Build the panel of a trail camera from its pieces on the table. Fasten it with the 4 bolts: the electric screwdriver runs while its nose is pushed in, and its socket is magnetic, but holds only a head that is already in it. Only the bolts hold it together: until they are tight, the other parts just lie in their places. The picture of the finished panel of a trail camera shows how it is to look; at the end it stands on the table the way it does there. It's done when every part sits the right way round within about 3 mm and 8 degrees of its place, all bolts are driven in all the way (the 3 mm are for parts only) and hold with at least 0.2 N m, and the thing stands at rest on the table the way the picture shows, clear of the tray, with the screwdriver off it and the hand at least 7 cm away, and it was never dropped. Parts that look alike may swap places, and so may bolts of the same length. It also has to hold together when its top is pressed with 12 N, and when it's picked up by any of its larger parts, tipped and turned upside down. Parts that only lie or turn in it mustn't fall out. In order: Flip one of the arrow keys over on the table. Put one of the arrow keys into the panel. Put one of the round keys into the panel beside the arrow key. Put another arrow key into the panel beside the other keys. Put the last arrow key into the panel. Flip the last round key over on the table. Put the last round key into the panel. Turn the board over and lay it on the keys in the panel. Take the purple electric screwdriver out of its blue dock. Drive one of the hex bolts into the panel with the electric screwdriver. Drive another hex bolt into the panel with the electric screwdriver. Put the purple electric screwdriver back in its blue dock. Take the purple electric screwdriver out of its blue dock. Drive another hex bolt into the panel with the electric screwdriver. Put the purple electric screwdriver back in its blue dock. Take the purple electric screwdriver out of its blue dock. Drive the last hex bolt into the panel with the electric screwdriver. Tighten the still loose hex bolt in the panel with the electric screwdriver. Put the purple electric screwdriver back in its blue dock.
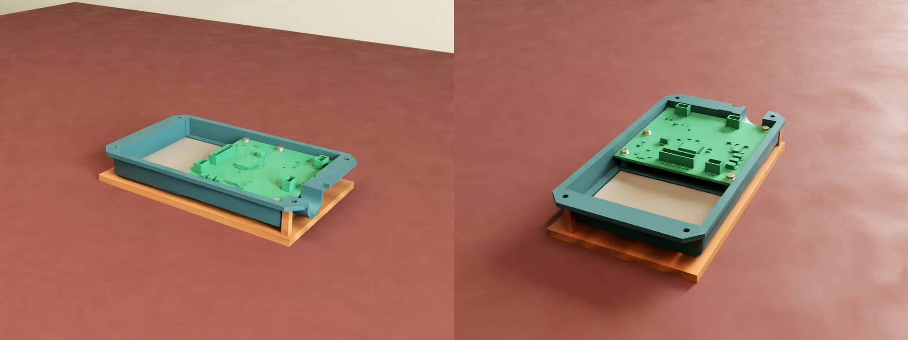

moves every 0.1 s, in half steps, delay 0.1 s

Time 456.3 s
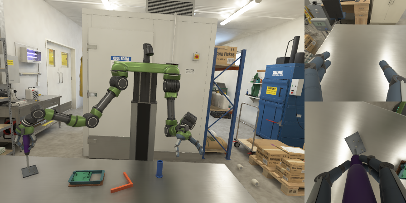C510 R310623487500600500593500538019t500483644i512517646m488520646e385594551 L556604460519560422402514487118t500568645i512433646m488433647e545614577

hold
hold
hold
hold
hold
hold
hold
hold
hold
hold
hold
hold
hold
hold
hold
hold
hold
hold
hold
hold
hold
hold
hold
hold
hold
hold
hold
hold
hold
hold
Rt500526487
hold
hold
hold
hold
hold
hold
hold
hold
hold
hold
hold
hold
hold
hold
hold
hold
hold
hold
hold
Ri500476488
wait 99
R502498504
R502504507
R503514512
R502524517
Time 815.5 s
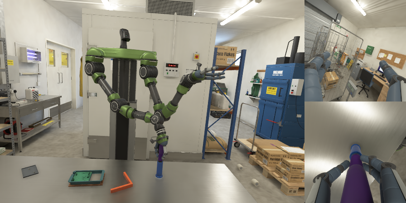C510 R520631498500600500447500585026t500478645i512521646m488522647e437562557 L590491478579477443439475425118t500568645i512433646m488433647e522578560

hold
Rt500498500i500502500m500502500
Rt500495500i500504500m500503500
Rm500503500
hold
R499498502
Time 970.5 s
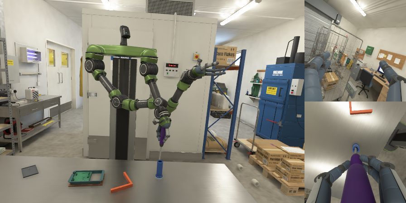C510 R521602498494600497448500585019t500482644i512519647m488518646e439555558 L590485478579477443439475425118t500568645i512433646m488433647e522572560

R440502503500512500500
R418504503498518499500
R398506503498524499500
R383508503498528499500
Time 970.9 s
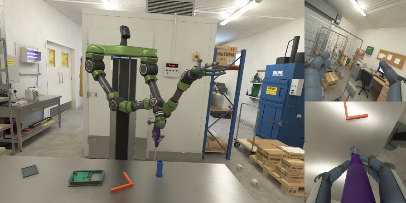C510 R511603498495600497454500589019t500482644i512519647m488518646e434560559 L590485478579477443439475425118t500568645i512433646m488433647e522572560

R376510499500528500500
R370512497500530500500
R367512498500530500500t500527486
R367512498500530500500
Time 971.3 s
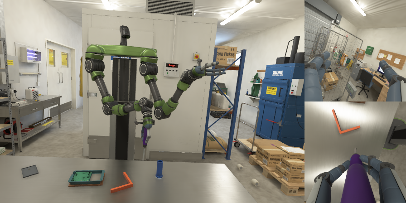C510 R491605498495600497469501595019t500482644i512519647m488518646e421570563 L589485478579477443439475425118t500568645i512433646m488433647e522572560

R367512498500530500500
R368510499500530500500
R370510500500530500500
R370510500500530500500
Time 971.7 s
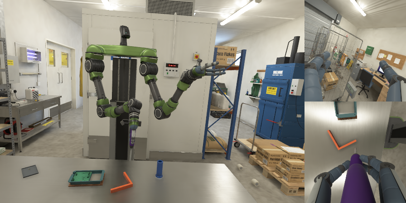C510 R470607497495600498486501599019t500482644i512519646m488518646e408577568 L589485478579477443439475425118t500568645i512433646m488433647e522572560

R368512499500530500500
R368510499500530500500
R368506499500530500500
R367506501500530500500
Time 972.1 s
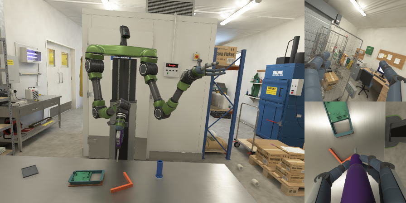C510 R449610496496600499502501600019t500482644i512519646m488518646e397582573 L589485478579477443439475425118t500568645i512433646m488433647e522572560

R367508501500530500500
R369512502498530499500
R368512503498530499500
R369512505500530500500
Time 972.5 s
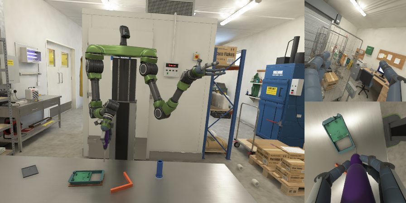C510 R428611495497600499519501598019t500482644i512518646m488518646e388584580 L589485478579477443439475425118t500568645i512433646m488433647e522572560

R369512505500530500500
R370510503500530500500m500476490
R372510501500530500500
R370510500498530499500
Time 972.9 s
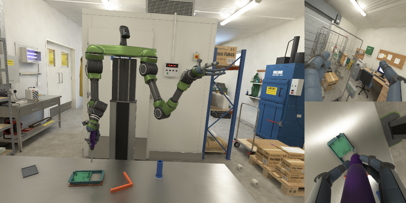C510 R406614496498600500536501593019t500482644i512518646m488518646e381585587 L589485478579477443439475425118t500568645i512433646m488433647e522572560

R370512497498530499500
R370512497500532500500
R372512497499530502500
R374510498499530502500
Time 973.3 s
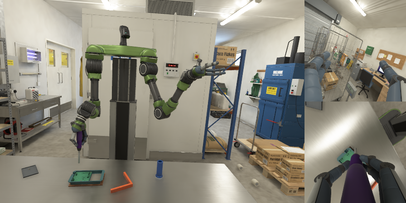C510 R386616495499600500551500586019t500482644i512518646m488518646e379585591 L589485478579477443439475425118t500568645i512433646m488433647e522572560

R376510499499530502500
R374510501500530500500
R372510501500530500500
R370512503498530499500
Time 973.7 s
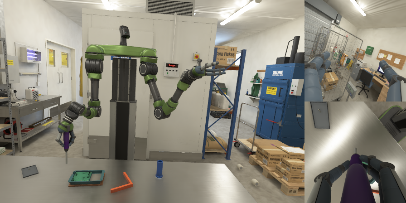C510 R365618494499600500565500576019t500482644i512518646m488518646e379585591 L589485478579477443439475425118t500568645i512433646m488433647e522572560

R369512502498530499500
R367512501499530502500
R368510499499530502500
R366510499499530502500
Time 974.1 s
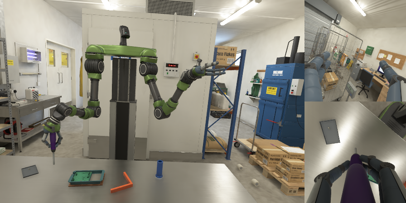C510 R344621494500600500577500564019t500482644i512518646m488518646e378585587 L589485478579477443439475425118t500568645i512433646m488433647e522572560

R364508498500530500500
R366508499500530500500
R372508501500528500500
R387506501500526500500
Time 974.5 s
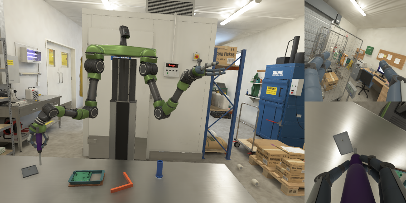C510 R323623493501600500587499550019t500482644i512518646m488518646e374584580 L589485477579477443439475425118t500568645i512433646m488433647e522572560

R404504501500522500500
R430500500499516502500
R453500500499512502500
R473498500
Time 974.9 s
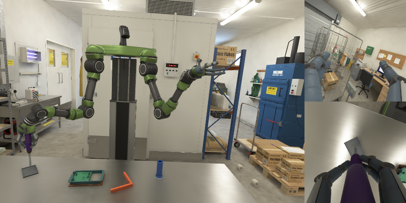C510 R308624493501600500592499539019t500482644i512518646m488518646e368583573 L589485477579477443439475425118t500568645i512433646m488433647e522572560

hold
hold
hold
hold
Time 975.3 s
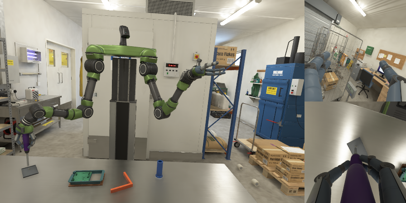C510 R305624493501600499593499537019t500482644i512518646m488518646e366582572 L589485478579477443439475425118t500568645i512433646m488433647e522572560

hold
hold
hold
hold
hold
hold
hold
hold
hold
hold
hold
hold
hold
hold
hold
hold
hold
hold
hold
hold
hold
hold
hold
hold
hold
hold
hold
hold
hold
hold
hold
hold
hold
hold
hold
Rm500475489
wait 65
R500500503
R501506506
R503516510
R500524513
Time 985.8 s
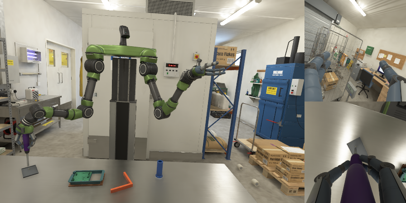C510 R305625493501600499593499537019t500482644i512518646m488517646e367582572 L589485477579477443439475425118t500568645i512433646m488433647e522572560

R500530513
R498526509
R499518504
R499510502t500527487
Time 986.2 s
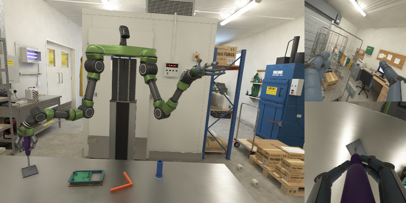C510 R305630494501600500593499537019t500482644i512518646m488517646e367583574 L589485478579477443439475425118t500568645i512433646m488433647e522572560

hold
hold
hold
hold
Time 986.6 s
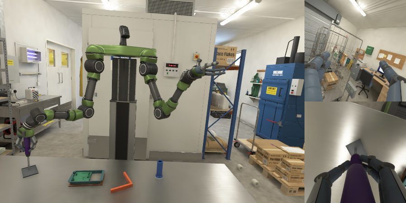C510 R305631494501600499593499537019t500482644i512518646m488517646e368583574 L589485477579477443439475425118t500568645i512433646m488433647e522572560

hold
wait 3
R500498500
R502498494500506500500
R505498486500516500500
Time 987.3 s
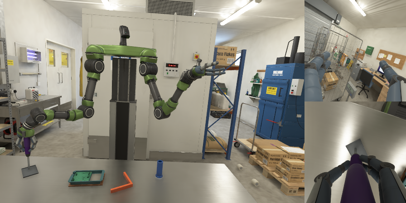C510 R305631494501600499593500537019t500482644i512518646m488517646e368583574 L589485478579477443439475425118t500568645i512433646m488433647e522572560

R507498478500532500500
R509498472500550500500
R508496466500564500500
R510496467500570500500
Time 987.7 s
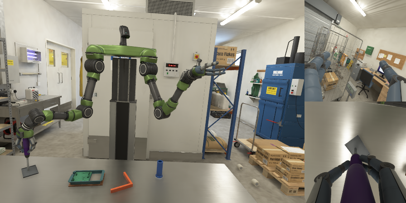C510 R306631491501600500598499519019t500482644i512518646m488517646e366582570 L589485478579477443439475425118t500568645i512433646m488433647e522572560

R508496466500572500500
R510496467499574502500
R511496466499574502500
R511496466500572500500
